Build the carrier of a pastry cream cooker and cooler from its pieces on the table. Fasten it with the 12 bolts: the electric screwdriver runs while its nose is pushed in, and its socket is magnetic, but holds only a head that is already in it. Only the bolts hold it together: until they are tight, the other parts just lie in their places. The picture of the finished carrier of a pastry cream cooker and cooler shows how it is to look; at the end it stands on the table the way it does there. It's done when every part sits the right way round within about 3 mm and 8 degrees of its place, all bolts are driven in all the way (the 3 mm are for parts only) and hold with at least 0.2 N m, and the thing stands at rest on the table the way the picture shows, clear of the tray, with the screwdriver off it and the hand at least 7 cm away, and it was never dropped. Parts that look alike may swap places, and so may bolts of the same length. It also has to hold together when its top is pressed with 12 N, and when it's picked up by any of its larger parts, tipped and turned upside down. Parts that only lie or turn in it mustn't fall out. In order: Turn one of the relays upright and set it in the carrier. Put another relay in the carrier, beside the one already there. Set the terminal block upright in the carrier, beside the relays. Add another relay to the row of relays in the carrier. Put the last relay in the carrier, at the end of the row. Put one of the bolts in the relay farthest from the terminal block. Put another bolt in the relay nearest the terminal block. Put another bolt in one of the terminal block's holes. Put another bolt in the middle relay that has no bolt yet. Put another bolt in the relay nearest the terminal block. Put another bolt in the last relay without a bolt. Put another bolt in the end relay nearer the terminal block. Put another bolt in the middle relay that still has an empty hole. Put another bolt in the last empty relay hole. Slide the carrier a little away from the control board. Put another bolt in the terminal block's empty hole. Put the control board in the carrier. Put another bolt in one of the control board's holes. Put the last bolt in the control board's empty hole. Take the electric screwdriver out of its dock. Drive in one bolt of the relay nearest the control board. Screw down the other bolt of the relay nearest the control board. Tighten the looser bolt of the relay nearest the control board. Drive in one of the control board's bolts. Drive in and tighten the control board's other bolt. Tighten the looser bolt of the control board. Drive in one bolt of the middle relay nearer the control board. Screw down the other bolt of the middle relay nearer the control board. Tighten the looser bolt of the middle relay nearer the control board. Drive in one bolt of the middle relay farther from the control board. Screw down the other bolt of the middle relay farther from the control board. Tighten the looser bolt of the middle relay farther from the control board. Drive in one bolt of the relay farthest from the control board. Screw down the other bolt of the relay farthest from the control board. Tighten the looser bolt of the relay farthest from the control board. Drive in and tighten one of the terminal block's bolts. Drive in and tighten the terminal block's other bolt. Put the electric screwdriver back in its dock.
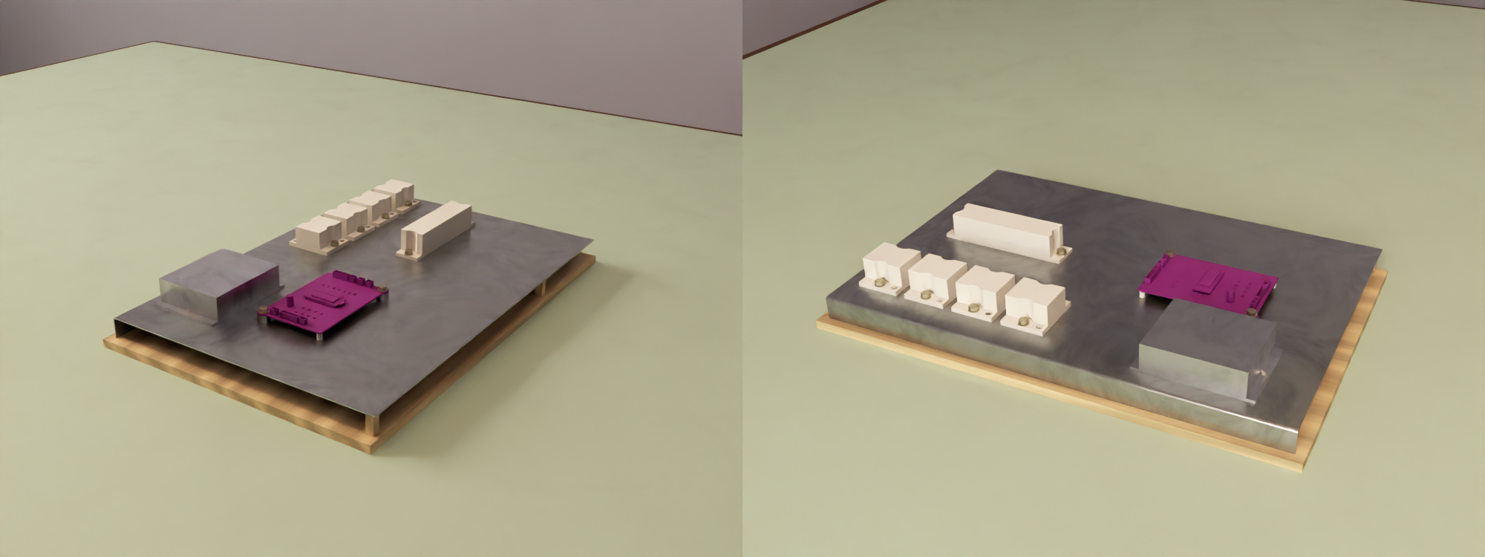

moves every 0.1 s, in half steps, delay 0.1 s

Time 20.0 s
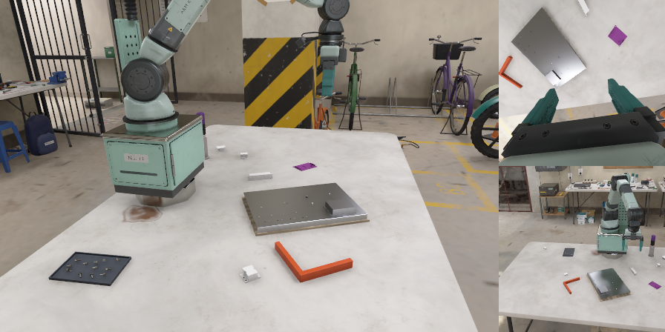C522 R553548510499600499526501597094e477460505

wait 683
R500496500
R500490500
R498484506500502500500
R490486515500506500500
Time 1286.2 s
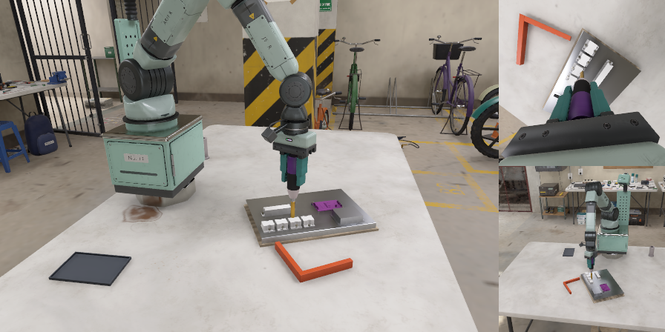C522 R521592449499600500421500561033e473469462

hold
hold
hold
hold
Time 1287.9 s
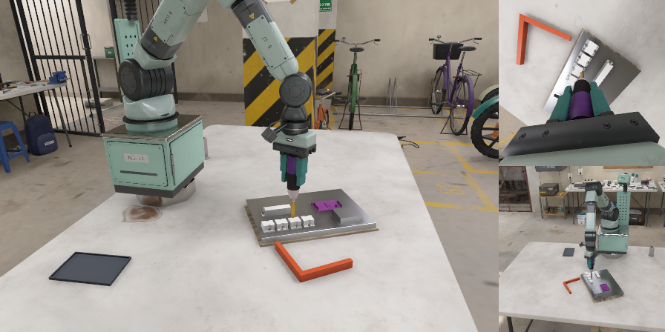C522 R521592449499600500421500561033e473469462

hold
hold
hold
hold
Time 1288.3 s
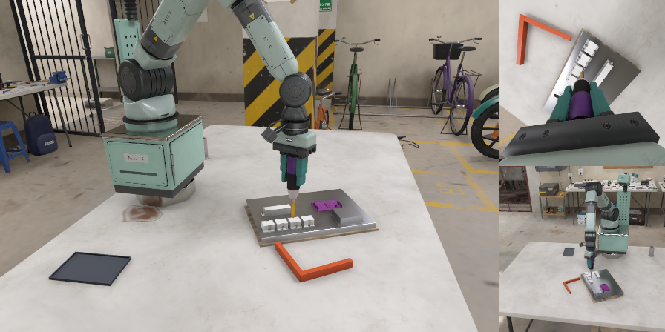C522 R521592449499600500421500561033e473469462

hold
hold
hold
hold
hold
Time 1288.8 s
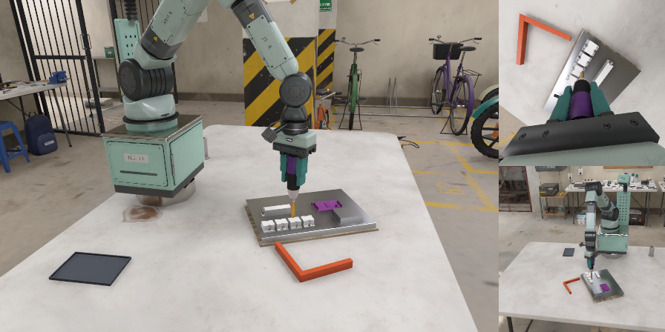C522 R521592449499600500421500561033e473469462

hold
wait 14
R500504500
R500500500
R500494500
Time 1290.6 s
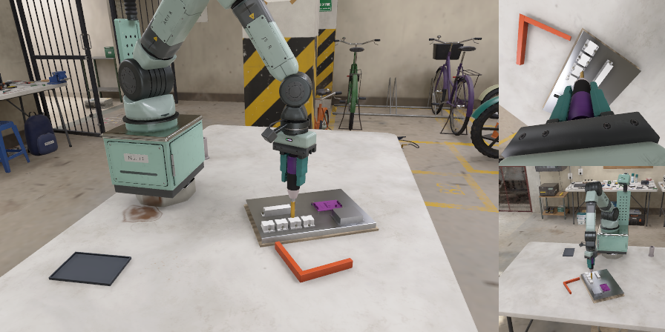C522 R521592449499600500421500561033e473469462

R500488500
R500478500
R500474500
R501482498
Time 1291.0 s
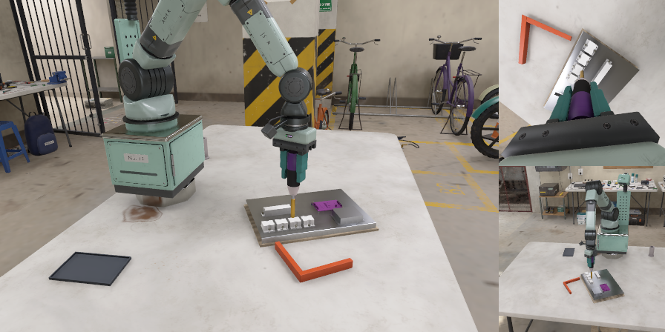C522 R521589449500600500421500561033e472467463

R503490493
R506494485
R510496476
R510498474
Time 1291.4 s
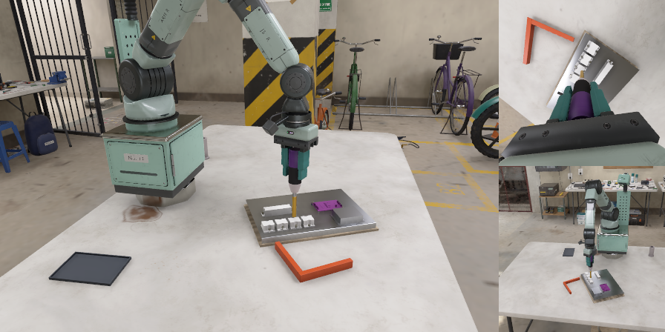C522 R522588447500600500421500561033e471467462

R508498480
R505498487
hold
hold
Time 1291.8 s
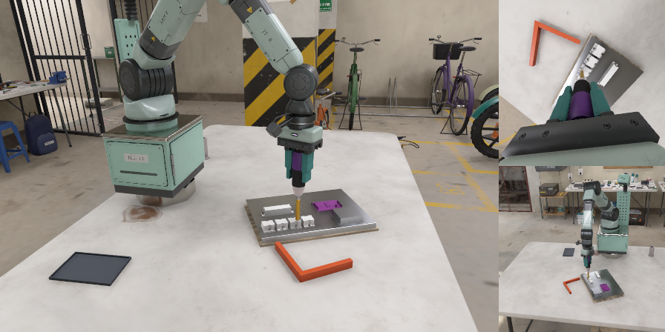C522 R523587443500600500421500561033e471468460

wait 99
R498502493
R494504487
R495504490
R497504497
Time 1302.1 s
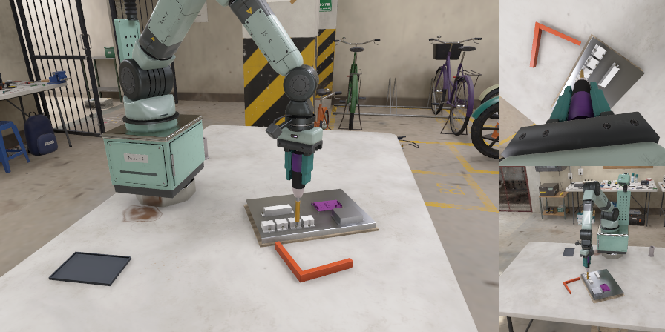C522 R523588442500600500421500561033e471469459

R500506500
R500506500
R500504500
R499502502
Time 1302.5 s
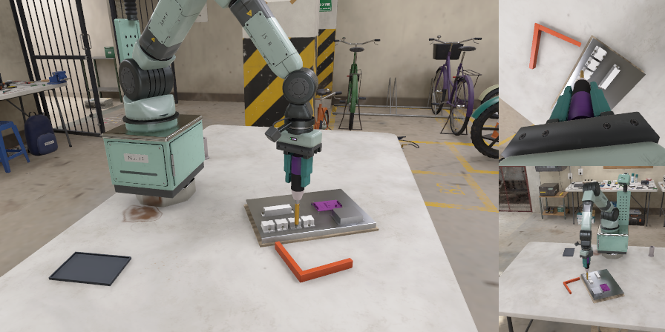C522 R522590441500600500421500561033e471470458

hold
R500502500
hold
R500502500
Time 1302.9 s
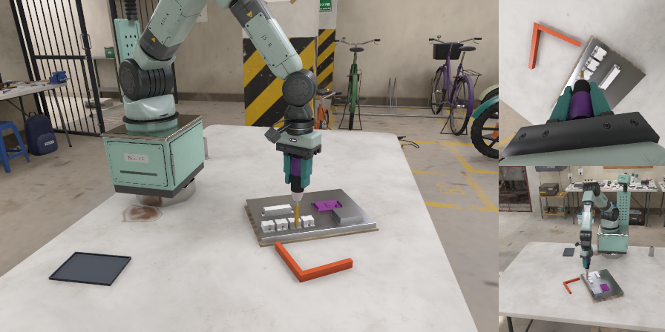C522 R522590441500600500421500561033e472470458

R500502500
R500502500
hold
R500500500
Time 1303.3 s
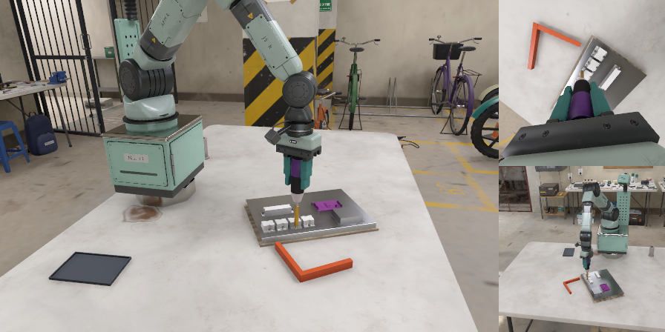C522 R522591441500600500421500561033e472470458

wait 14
R501498503
hold
hold
hold
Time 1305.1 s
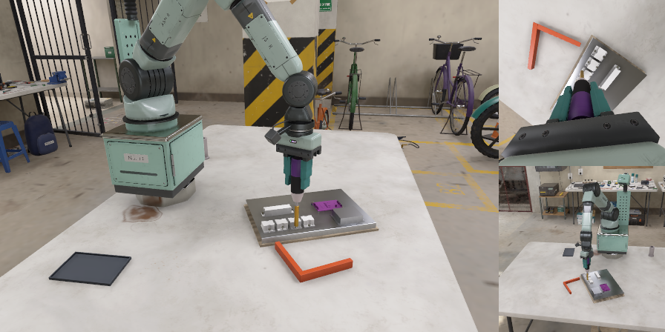C522 R522591442500600499421500561033e472470459

hold
hold
hold
hold
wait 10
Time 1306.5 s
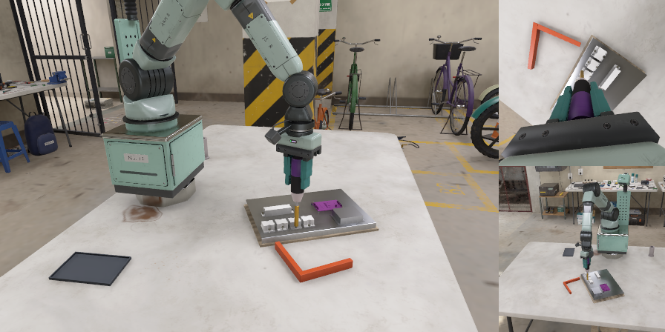C522 R522591442499600499421500561033e472470459

R500500500
R500502500
R500504500
R500506500
R499508502
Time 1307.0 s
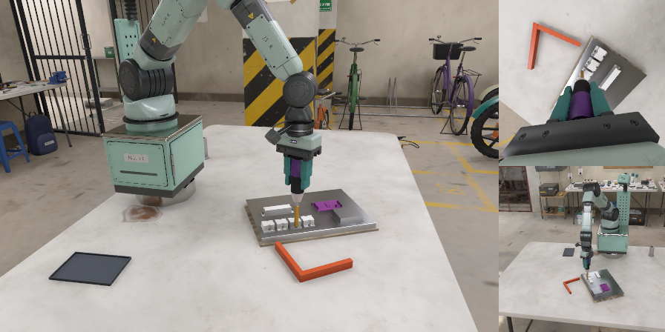C522 R522591442499600499421500561033e472470459

R499508502
R499508502
R500508500
hold
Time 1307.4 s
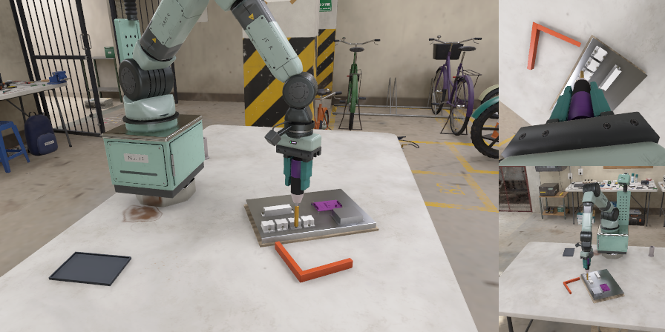C522 R522592442499600499421500561033e473471459

R500508500
hold
R499508502
hold
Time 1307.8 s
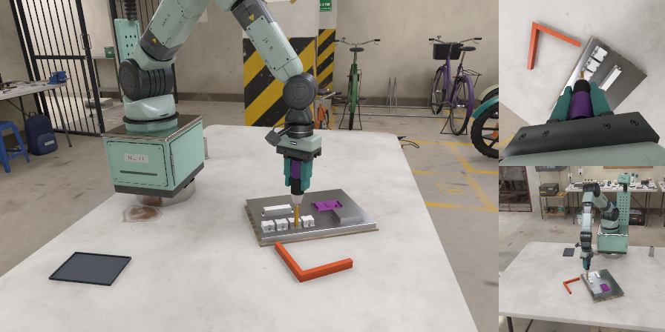C522 R522592442499600499421500561033e473471458

hold
R500508500
hold
R499508502
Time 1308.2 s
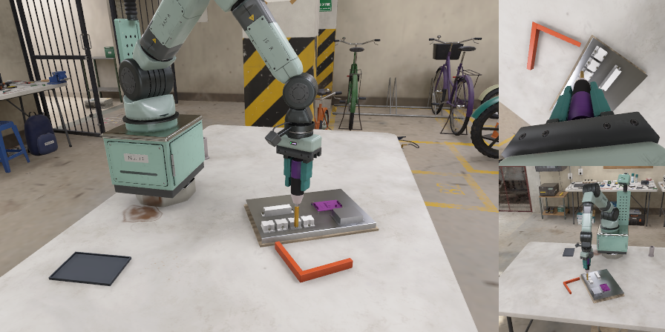C522 R522592442499600499421500561033e473471458

R499508502
hold
R500508500
hold
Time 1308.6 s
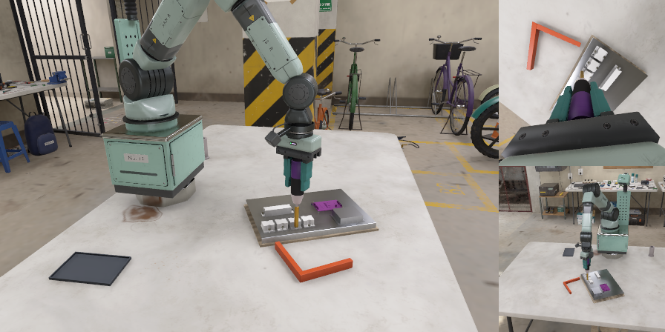C522 R522592442499600499421500561033e473471458

R499510502
hold
hold
hold
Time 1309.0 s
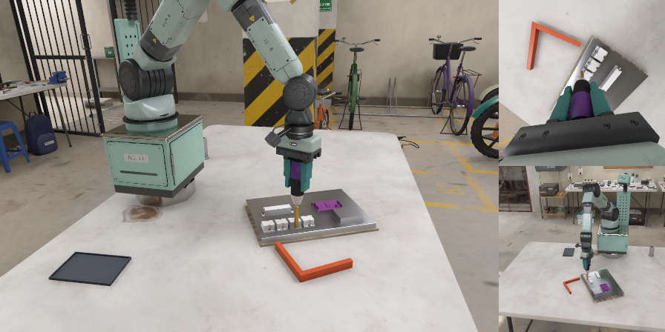C522 R522593442499600499421500561033e473471458

hold
R502510501
hold
hold
